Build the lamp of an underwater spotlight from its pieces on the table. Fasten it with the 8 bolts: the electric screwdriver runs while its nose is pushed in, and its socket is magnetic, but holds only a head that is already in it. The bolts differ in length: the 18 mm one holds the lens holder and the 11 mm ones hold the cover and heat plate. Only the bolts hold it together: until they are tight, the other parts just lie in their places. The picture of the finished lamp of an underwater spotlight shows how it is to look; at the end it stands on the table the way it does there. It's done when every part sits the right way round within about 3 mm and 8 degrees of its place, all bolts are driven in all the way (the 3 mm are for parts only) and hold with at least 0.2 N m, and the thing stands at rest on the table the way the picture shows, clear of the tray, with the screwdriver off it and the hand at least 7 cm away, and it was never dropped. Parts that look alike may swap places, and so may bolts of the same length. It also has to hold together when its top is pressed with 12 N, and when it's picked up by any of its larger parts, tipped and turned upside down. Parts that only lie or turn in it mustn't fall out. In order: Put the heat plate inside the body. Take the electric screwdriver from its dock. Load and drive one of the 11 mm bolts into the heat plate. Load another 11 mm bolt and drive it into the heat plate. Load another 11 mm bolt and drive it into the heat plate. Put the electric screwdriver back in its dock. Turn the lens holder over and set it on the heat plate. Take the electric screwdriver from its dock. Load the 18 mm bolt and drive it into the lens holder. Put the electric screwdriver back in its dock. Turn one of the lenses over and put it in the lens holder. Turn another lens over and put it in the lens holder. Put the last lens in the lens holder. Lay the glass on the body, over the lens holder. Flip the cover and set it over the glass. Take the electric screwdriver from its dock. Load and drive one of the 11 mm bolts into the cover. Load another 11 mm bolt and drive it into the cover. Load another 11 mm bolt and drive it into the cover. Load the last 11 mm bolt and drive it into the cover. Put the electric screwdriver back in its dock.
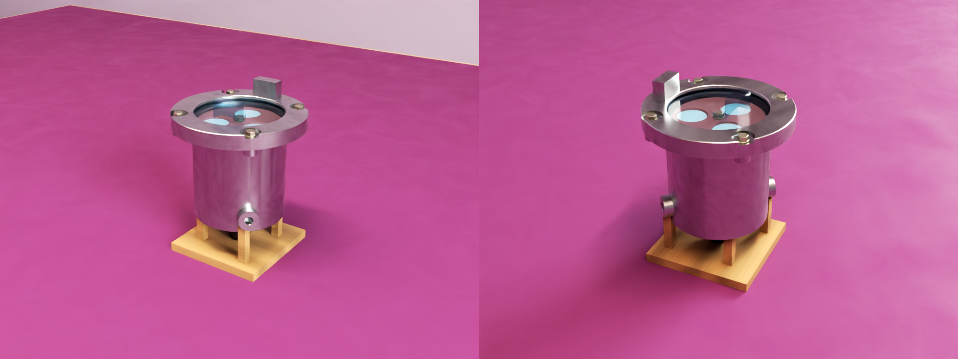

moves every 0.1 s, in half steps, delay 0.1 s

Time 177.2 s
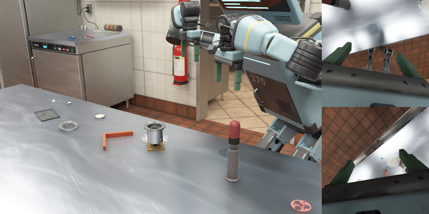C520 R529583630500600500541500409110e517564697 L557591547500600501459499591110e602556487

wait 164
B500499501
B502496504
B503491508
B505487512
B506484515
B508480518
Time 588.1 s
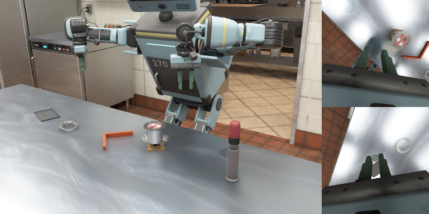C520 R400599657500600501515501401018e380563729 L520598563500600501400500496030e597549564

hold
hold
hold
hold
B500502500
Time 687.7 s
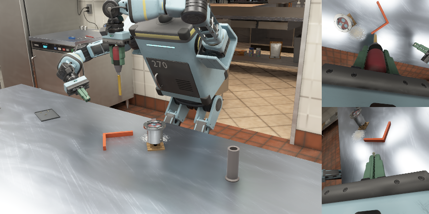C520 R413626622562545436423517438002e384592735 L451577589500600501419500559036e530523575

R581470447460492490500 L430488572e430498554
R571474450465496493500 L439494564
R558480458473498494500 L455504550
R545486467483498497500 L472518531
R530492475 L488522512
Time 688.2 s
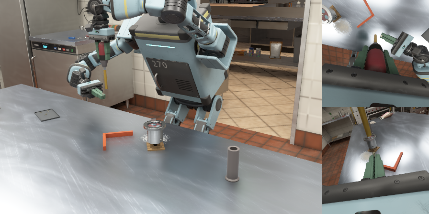C520 R432619609568518429427501431002e387606726 L435576606500600501419500559036e511524588

R518496485 L496516503
R507498493500500500500 L500508500
L500504500
hold
hold
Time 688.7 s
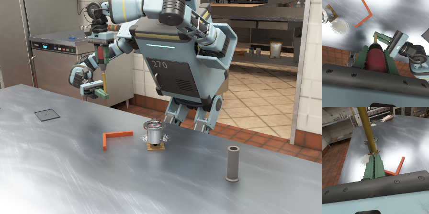C520 R435618606568517429428500431002e388608722 L434580607500600501419499559036e509526588

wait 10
L502502500
L504506499
L504508499
L502506500
L502506500
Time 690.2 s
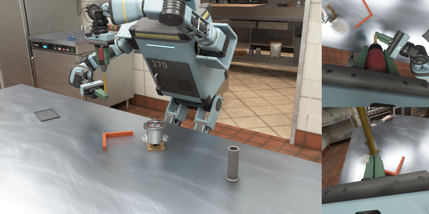C520 R435618606568517429428500431002e388608722 L435581607500600501419499559036e510526588

L500508500
L500508502e500496502
R500494500 L500510502
L500512502
hold
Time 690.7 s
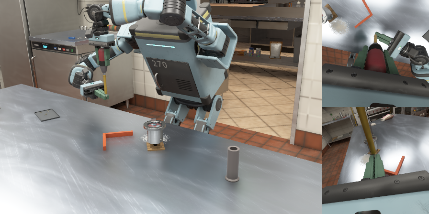C520 R435619607568518429428500431002e388608722 L435582607500600501419499559036e510526588

L500510500
hold
hold
L500504502
L500500502
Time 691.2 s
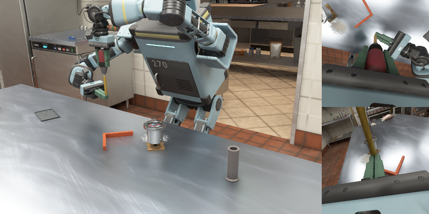C520 R435619606568518429428500431002e388608722 L435583607500600501419499559036e510526587

L500496500
L500496500
L500496502
hold
hold
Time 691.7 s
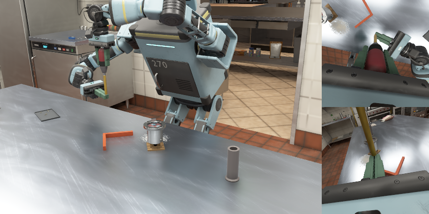C520 R435618606568517429428500431002e388608722 L435582607500600501419499559036e510526588

hold
hold
R500502500500500500514
R500502500500500500512 L500498500
hold
hold
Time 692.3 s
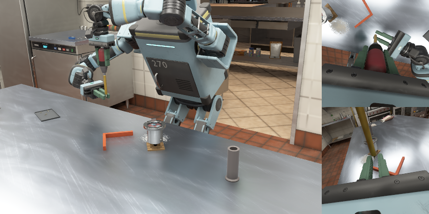C520 R435618606568517429428500431014e388608722 L435582607500600501420499559036e510526588

L500496500
L500492500
L500484500
L500476500
L500472500
L500476500
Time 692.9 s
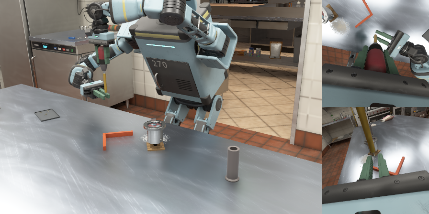C520 R435618606568517429428500431014e388608722 L435579607500600501420499559036e510525588

L500484500
hold
hold
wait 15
R498500502
R491498509 L504500497
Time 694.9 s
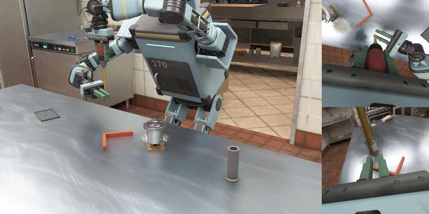C520 R435618606568517429428500431014e388608722 L435576607500600501420499559036e510524589

R481498521504500497500 L507500495
R463500534515504494500 L513502490
R448504545529506489500 L518504487e519494489
R439514548546510483500e480440542 L523506482
R433522549559518477503 L531508477
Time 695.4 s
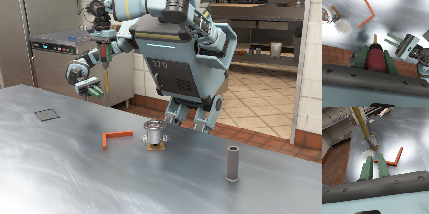C520 R426619615567524430426516435014e386603730 L438577604500600501419499559036e513524587

R431526547567524473500 L536510470
R433530547569528473494 L537512468
R434530547569532475500 L539512467e538496474
R433528549569536475500 L539510467
R433528549567540477500 L540508469
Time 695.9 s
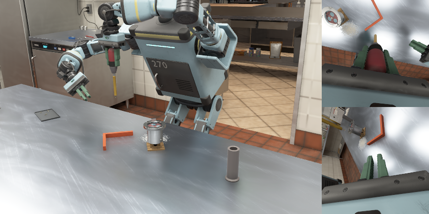C520 R407627628559551437425563481011e383588738 L448581596500600501419499559036e522524579

R433528549564544480500 L540512471
R433526547562548482500 L540512469
R431526547560552484503 L540512469
R429526550559554487500 L539510467e540502484
R429526550557558489496 L539510467498500498500
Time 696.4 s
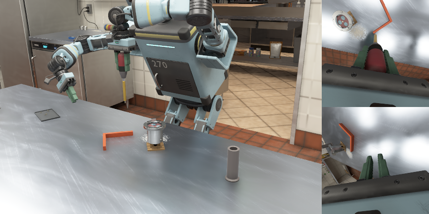C520 R388634642545575452445566552014e383581742 L459584588500600501420499559036e534525572

R431526547553560492500 L540510469
R431526547550562494500 L542512469
R431526549548566496500 L541512467
R431526551545568501500e497488496 L541512465
R431524551541568506500 L540512469
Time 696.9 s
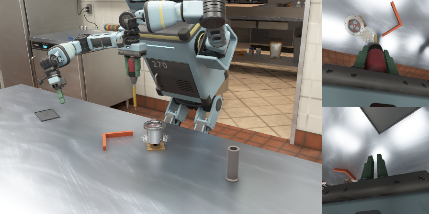C520 R369641655527592471496531595010e383579742 L470588578500600500420500559036e545527567

R429522550540570508500 L538514472e539506490
R431524549536572509500 L532514475
R435526549530570511500 L525514476
R440528544527562514500 L519514481
R451530534520548513500 L516510485
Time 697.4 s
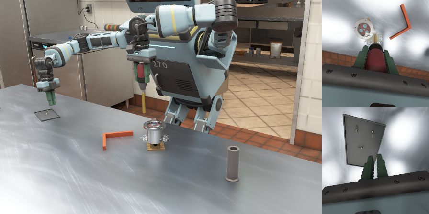C520 R350648669507599493556502583010e382578740 L479592571500600500420500559036e555530564

R469532523512532510500 L513508490
R486530512505516505500 L507508495
R495522505502506502500
R498514500 L500500500
R500506500
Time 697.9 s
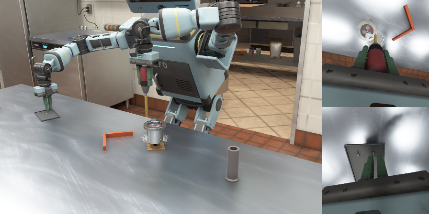C520 R344655673500600500573500569010e382580738 L481595569500600500420500559036e558532563

hold
hold
L500498500
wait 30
R500504498500502500500 L500504500
R499508496500504500500 L500508500
R500512498500504500500 L500512500502500500500
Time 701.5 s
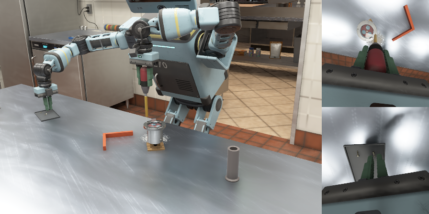C520 R344656673500600500573500569010e382581737 L481595569500600500420500559036e558532562

R500514500500504500500 L500512500
R500510498 L500510500
R500506498 L500508500
L500506500
L500504500
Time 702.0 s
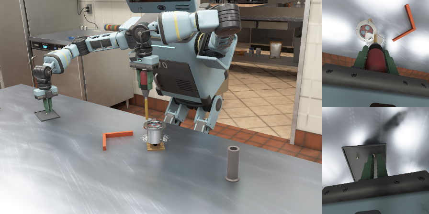C520 R344658673500600500575500567009e382582736 L481598569500600501420500559036e557534562

L498502500
L500504500
hold
hold
hold
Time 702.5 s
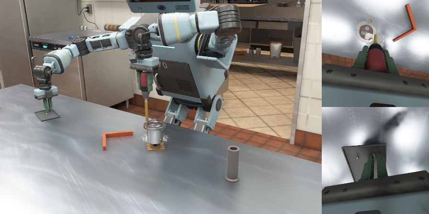C520 R344658673500600500575500567009e382582736 L481600569500600501420500559036e557535561

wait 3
R500502500500500500497
L500500500
R500502500500500500492 L500502500e498494502
L500506500
L500508502
L500510500
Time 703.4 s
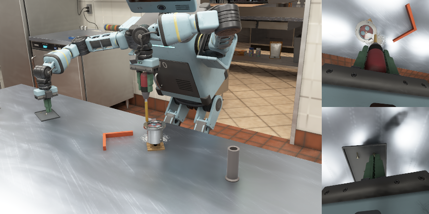C520 R344658672500600500575500567002e382582736 L481600569500600501419500559036e557534561

L500510500
hold
L500508500
hold
hold
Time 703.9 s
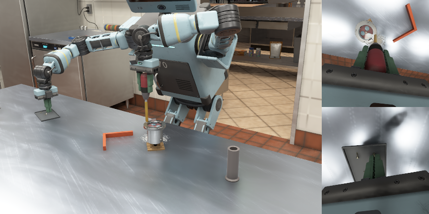C520 R344658673500600500575500567002e382582736 L481601569500600501420500559036e557534561

hold
L498508500
hold
L500508500
L500508500
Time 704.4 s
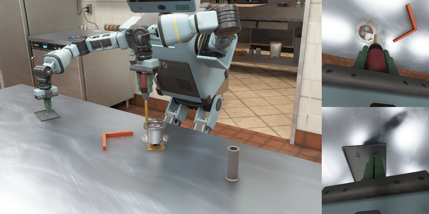C520 R344658673500600500575500567002e382582736 L481601569501600500420500559036e556534561

hold
hold
L500508500
hold
hold
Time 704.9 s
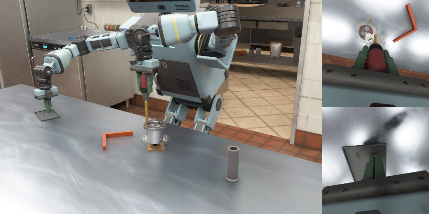C520 R344658673500600500575500567002e382582736 L481601569501600501420500559036e556534561

hold
L500508500
hold
hold
hold
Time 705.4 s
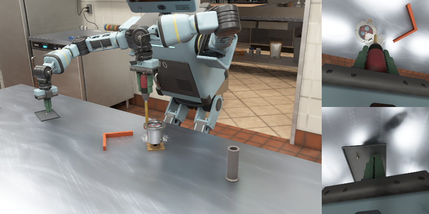C520 R344658673500600500575500567002e382582736 L481602569501600501420500559036e557535561

hold
L500508500
hold
hold
hold
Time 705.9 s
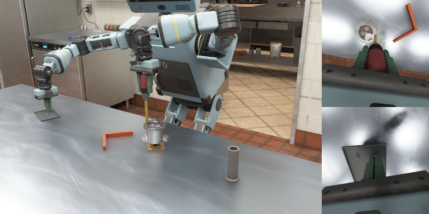C520 R344658673500600500575500567002e382582736 L481602569500600501420500559036e557535561

hold
hold
hold
L500508500
hold
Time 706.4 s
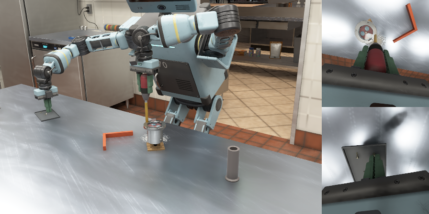C520 R344658673500600500575500567002e382582736 L481602569500600501420500559036e557535561

hold
hold
L500508500
hold
hold
